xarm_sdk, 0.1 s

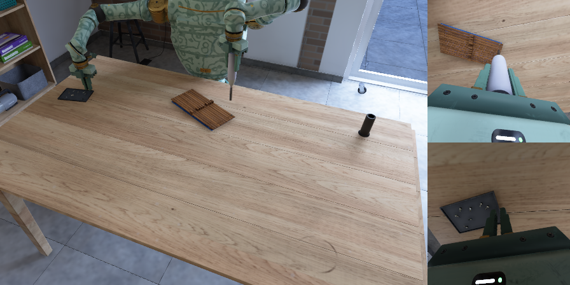R 449 -532 51, -1 0 -100, 4 100 0, 9. L 505 179 272, 0 0 -100, 56 83 0, 36. Base. Camera 1688 298 948, -72 -12 -68, -17 99 1
right.set_servo_cartesian([449.0, -532.5, 51.1, -179.9, -0.5, 177.5])
right.set_gripper_position(66)
left.set_servo_cartesian([505.2, 178.5, 271.5, -179.9, 0.0, 145.7])
left.set_gripper_position(278)
base.move(0.0, 0.0, 0.0)

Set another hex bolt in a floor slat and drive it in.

right.set_servo_cartesian([448.1, -555.0, 51.5, -179.4, -0.4, 168.0])
right.set_gripper_position(72)
left.set_servo_cartesian([504.9, 178.5, 272.9, -179.9, 0.0, 145.7])
left.set_gripper_position(201)
base.move(0.0, -0.1, 0.0)
